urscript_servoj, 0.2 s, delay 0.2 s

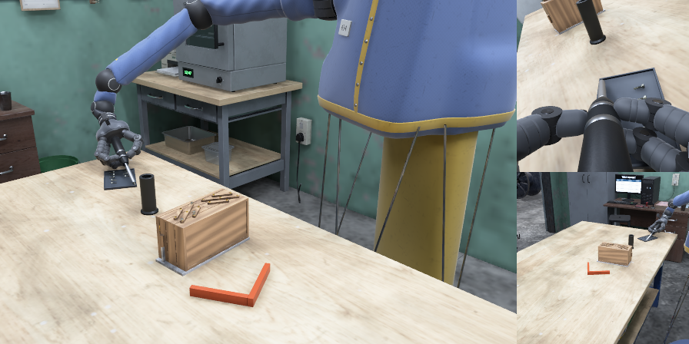R joints 78 65 -110 79 -38 62 136, 712 -429 49, -8 90 -44, 93 -10 -36, 16, tips 0 -23 158, 15 19 159, -15 12 160. Torso joints 704. Base. Camera 939 1100 593, -39 -85 -37, -91 41 0
servoj([1.3580, 1.1262, -1.9120, 1.3773, -0.6699, 1.0858, 2.3820])
rq_move(228)
set_thumb([0.000, -0.023, 0.158])
set_index([0.015, 0.019, 0.159])
set_middle([-0.015, 0.012, 0.160])
set_torso([0.704])
set_base([0.000, 0.000, 0.0000])

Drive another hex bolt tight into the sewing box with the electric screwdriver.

servoj([1.3897, 1.1288, -1.9642, 1.3917, -0.6126, 1.0829, 2.1323])
rq_move(252)
set_thumb([0.000, -0.012, 0.153])
set_index([0.015, 0.005, 0.153])
set_middle([-0.015, 0.003, 0.154])
set_base([0.000, 0.000, 0.0003])
